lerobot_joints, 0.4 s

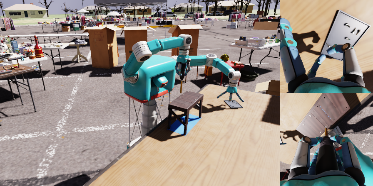R joints 129 51 -83 96 -52 96 63, 386 -101 354, 0 -2 -100, -98 -18 0, 28, tips 0 -21 122, 20 0 123, 0 21 122, -20 0 122. L joints 80 66 -82 80 -83 76 141, 542 383 48, 0 -1 -100, -37 93 -1, 11, tips 0 12 111, 96 0 109, 0 -12 111, -93 0 112. Torso joints 341. Base. Camera 1070 -1144 722, -67 64 -38, 70 71 -2
{"right_j1.pos": 128.6, "right_j2.pos": 50.8, "right_j3.pos": -82.7, "right_j4.pos": 96.0, "right_j5.pos": -51.6, "right_j6.pos": 95.9, "right_j7.pos": 62.8, "right_grip.pos": 22, "right_thumb_x.pos": 0.0, "right_thumb_y.pos": -20.6, "right_thumb_z.pos": 122.3, "right_index_x.pos": 20.3, "right_index_y.pos": 0.0, "right_index_z.pos": 122.7, "right_middle_x.pos": 0.0, "right_middle_y.pos": 20.6, "right_middle_z.pos": 122.3, "right_ring_x.pos": -20.1, "right_ring_y.pos": 0.0, "right_ring_z.pos": 122.2, "left_j1.pos": 79.5, "left_j2.pos": 66.4, "left_j3.pos": -82.0, "left_j4.pos": 79.7, "left_j5.pos": -83.3, "left_j6.pos": 76.4, "left_j7.pos": 140.9, "left_grip.pos": 9, "left_thumb_x.pos": 0.0, "left_thumb_y.pos": 12.2, "left_thumb_z.pos": 111.4, "left_index_x.pos": 95.8, "left_index_y.pos": 0.0, "left_index_z.pos": 108.7, "left_middle_x.pos": 0.0, "left_middle_y.pos": -12.3, "left_middle_z.pos": 111.5, "left_ring_x.pos": -92.7, "left_ring_y.pos": 0.0, "left_ring_z.pos": 111.7, "t1.pos": 341.4, "forward.pos": 0.0, "left.pos": 0.0, "turn_left.pos": 0.0}

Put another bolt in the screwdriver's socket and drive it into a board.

{"right_j1.pos": 128.7, "right_j2.pos": 50.8, "right_j3.pos": -82.6, "right_j4.pos": 95.9, "right_j5.pos": -51.6, "right_j6.pos": 96.0, "right_j7.pos": 62.8, "right_grip.pos": 10, "right_thumb_x.pos": 1.0, "right_thumb_y.pos": 2.5, "right_thumb_z.pos": 109.3, "right_index_x.pos": -12.7, "right_index_y.pos": -1.0, "right_index_z.pos": 100.7, "right_middle_x.pos": 3.0, "right_middle_y.pos": -11.4, "right_middle_z.pos": 101.3, "right_ring_x.pos": 9.9, "right_ring_y.pos": -1.0, "right_ring_z.pos": 103.2, "left_j1.pos": 77.6, "left_j2.pos": 64.7, "left_j3.pos": -83.1, "left_j4.pos": 78.2, "left_j5.pos": -84.6, "left_j6.pos": 73.9, "left_j7.pos": 158.3, "left_grip.pos": 9, "left_thumb_x.pos": 0.0, "left_thumb_y.pos": 12.4, "left_thumb_z.pos": 111.5, "left_index_x.pos": 95.9, "left_index_y.pos": 0.0, "left_index_z.pos": 109.3, "left_middle_x.pos": 0.0, "left_middle_y.pos": -11.7, "left_middle_z.pos": 111.4, "left_ring_x.pos": -95.9, "left_ring_y.pos": 0.0, "left_ring_z.pos": 108.5, "t1.pos": 341.4, "forward.pos": 0.0, "left.pos": 0.0, "turn_left.pos": 0.0}
